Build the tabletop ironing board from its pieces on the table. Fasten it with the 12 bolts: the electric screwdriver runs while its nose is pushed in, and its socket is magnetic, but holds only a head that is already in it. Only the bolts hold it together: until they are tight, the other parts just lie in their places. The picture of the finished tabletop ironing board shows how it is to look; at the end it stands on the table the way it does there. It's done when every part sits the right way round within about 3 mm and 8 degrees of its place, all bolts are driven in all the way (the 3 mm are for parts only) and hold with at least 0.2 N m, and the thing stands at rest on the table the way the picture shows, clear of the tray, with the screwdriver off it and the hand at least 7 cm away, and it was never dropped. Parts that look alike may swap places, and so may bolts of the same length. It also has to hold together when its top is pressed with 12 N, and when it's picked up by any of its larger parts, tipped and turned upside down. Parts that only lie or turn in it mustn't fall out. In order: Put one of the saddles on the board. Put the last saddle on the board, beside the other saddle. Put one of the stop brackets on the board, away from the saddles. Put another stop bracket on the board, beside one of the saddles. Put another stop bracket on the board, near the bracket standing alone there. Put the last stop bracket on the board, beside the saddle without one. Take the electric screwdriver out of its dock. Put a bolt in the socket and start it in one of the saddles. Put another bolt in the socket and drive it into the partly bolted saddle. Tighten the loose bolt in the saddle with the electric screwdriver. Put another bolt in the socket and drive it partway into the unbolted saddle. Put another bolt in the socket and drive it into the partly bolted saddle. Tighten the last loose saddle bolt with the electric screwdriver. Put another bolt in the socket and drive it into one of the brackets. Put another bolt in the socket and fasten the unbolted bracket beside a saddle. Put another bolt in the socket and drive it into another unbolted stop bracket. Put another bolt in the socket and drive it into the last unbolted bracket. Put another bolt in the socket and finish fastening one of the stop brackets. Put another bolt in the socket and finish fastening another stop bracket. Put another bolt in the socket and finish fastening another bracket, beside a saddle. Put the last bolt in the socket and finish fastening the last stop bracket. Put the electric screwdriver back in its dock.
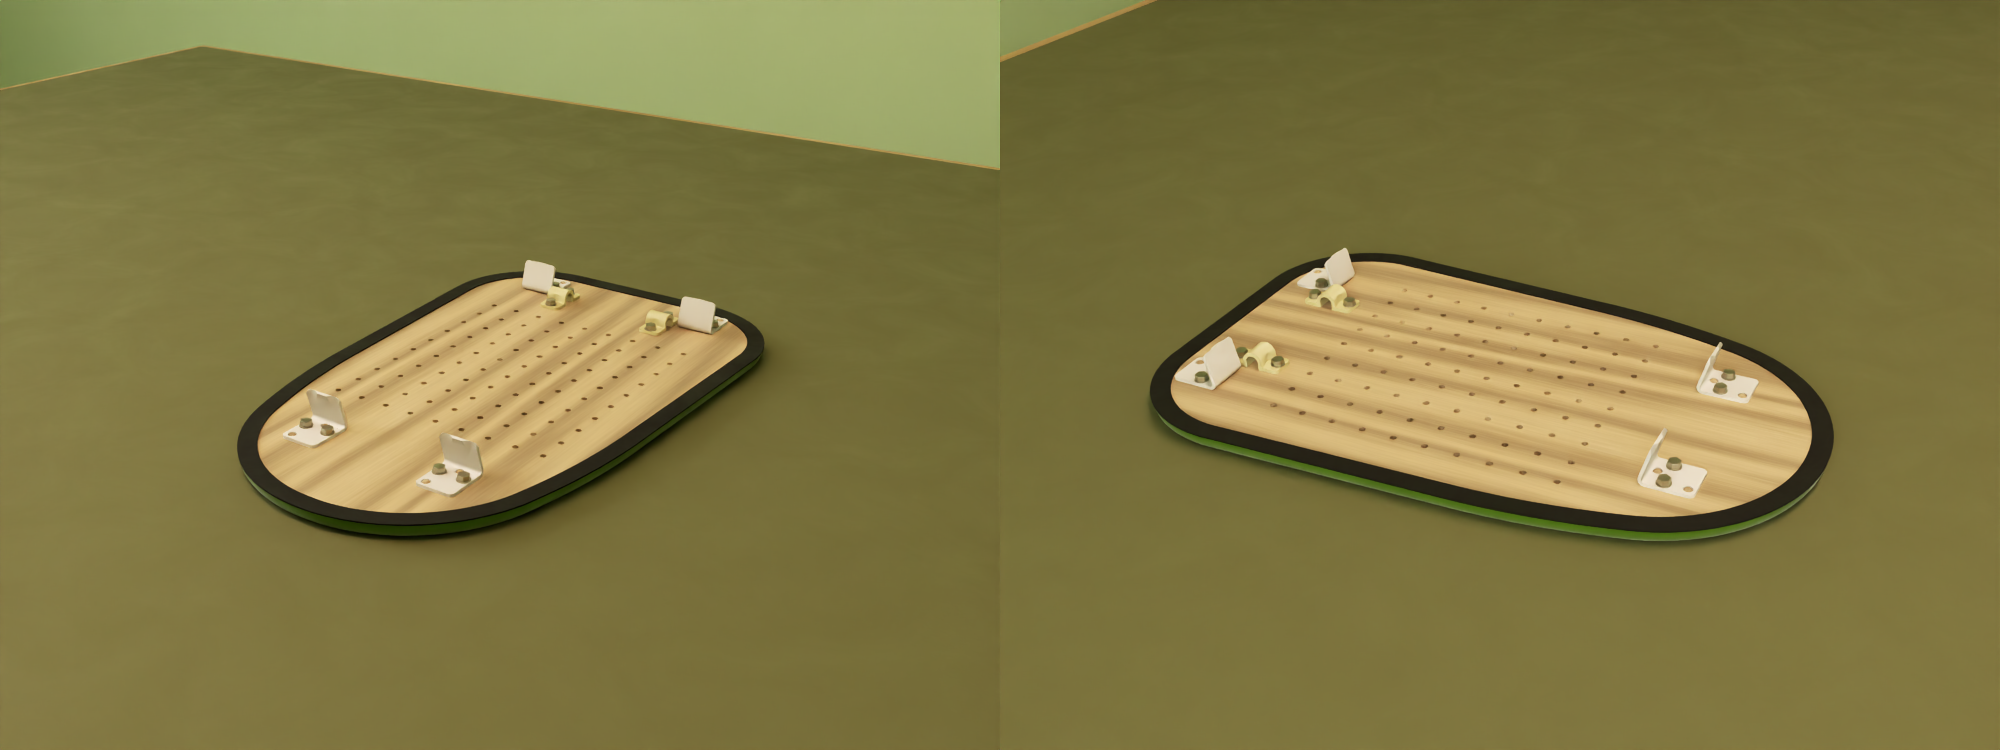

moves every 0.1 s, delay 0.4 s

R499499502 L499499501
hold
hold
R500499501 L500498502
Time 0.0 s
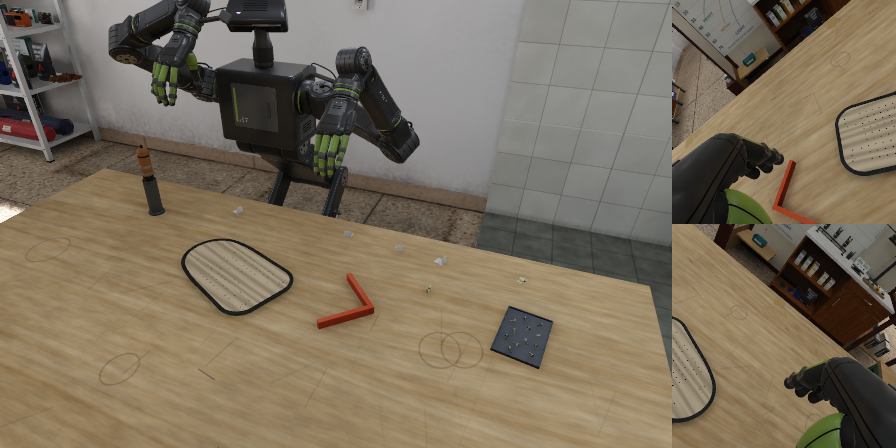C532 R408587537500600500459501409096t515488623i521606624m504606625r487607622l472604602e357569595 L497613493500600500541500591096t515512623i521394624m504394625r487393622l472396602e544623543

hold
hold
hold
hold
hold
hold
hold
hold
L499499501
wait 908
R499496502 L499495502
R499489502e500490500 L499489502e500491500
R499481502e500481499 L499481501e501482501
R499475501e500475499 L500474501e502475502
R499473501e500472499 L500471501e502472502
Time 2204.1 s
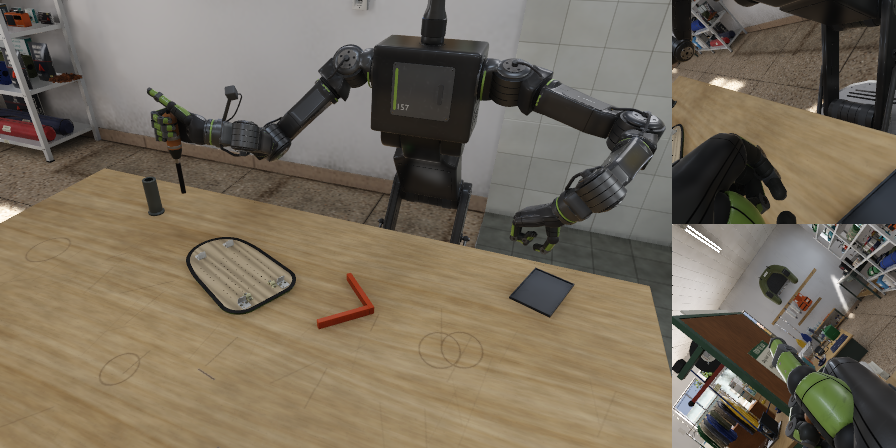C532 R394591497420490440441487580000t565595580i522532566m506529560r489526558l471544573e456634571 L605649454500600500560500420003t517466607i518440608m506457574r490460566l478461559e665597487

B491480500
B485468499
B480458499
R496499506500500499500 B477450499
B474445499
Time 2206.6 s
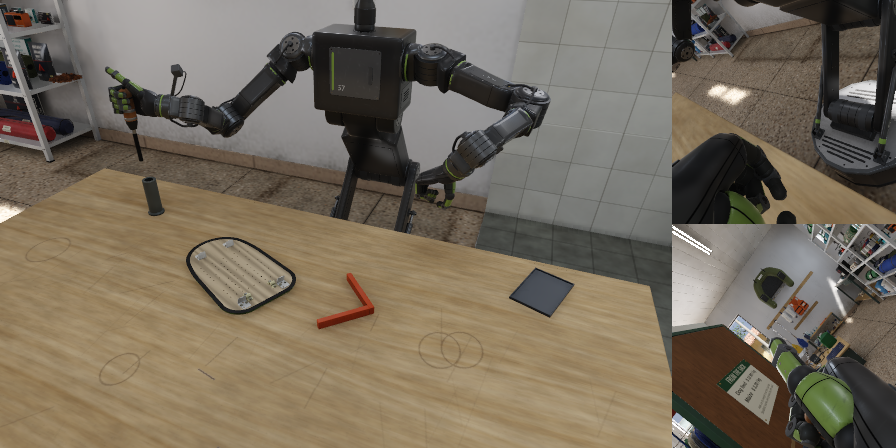C532 R352592546420491441442487581000t565595580i522532566m506529560r489526558l471544573e415634620 L563649501500600500559500419003t517466607i518440608m506457574r490460566l478461559e623597534

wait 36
R503507500
R506517497
R507522496
R504520498
R502513500
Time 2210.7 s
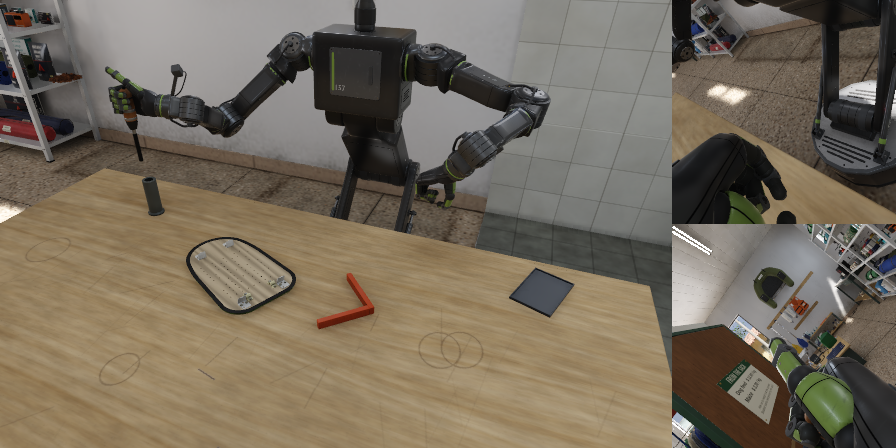C532 R352593546420491441442487581000t565595580i522532566m506529560r489526558l471544573e415635620 L563649501500600500559500419003t517466607i518440608m506457574r490460566l478461559e623597534

hold
R500499501
R500498501501500499500
hold
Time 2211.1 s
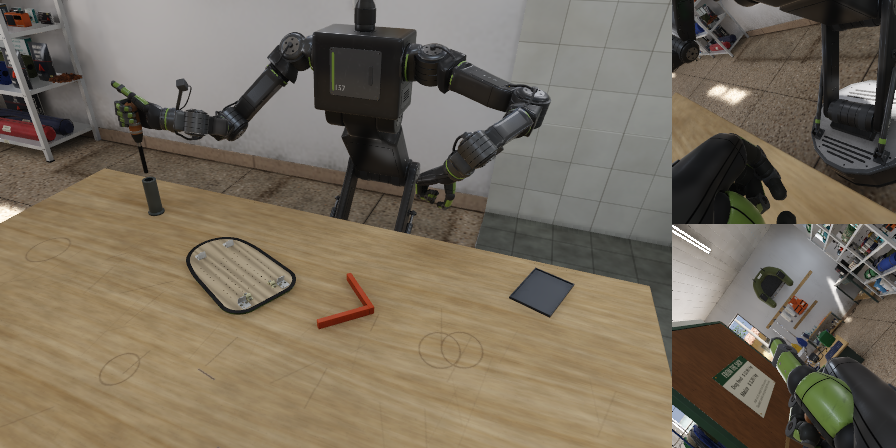C532 R354601544420491441442487581000t565595580i522532566m506529560r489526558l471544573e418638621 L563649501500600500559500419003t517466607i518440608m506457574r490460566l478461559e623597534

hold
hold
hold
hold
hold
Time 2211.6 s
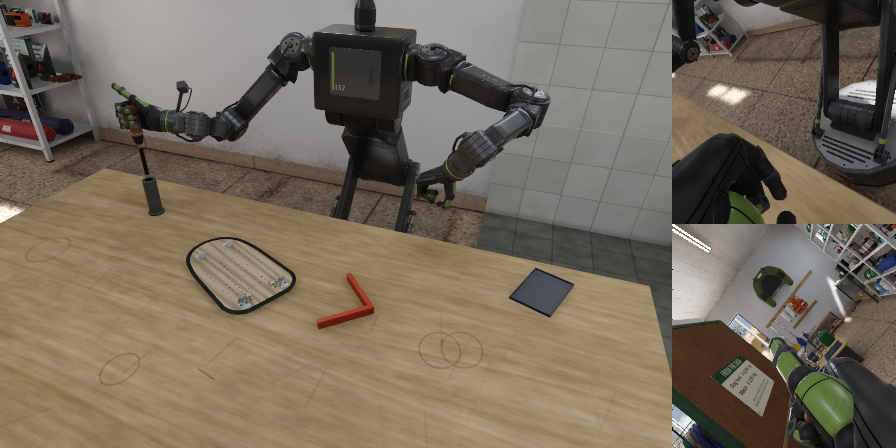C532 R354601544420491441442487580000t565595580i522532566m506529560r489526558l471544573e418638621 L563649501500600500559500419003t517466607i518440608m506457574r490460566l478461559e623597534

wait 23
R500501502
R499507506
R498513508
R498517506
R499517503e501503506
R499517501
R499515501
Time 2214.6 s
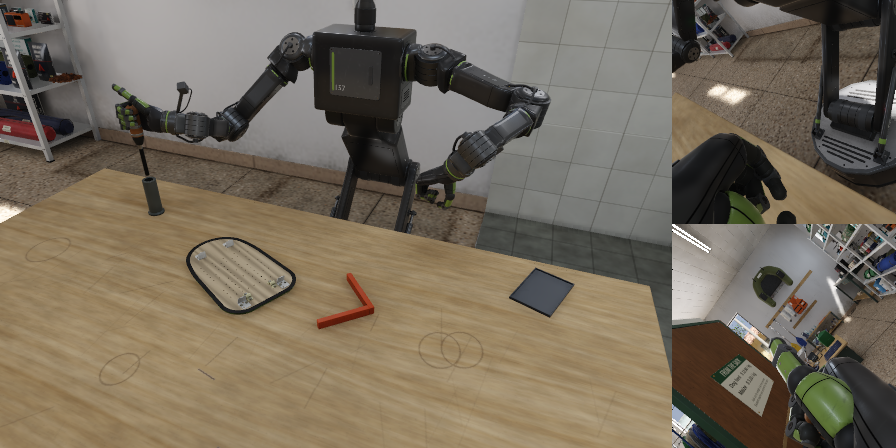C532 R354604545420491441442487580000t565595580i522532566m506529560r489526558l471544573e418639623 L563649501500600500559500419003t517466607i518440608m506457574r490460566l478461559e623597534

R500517501
R502517501
R502518501
R501517501
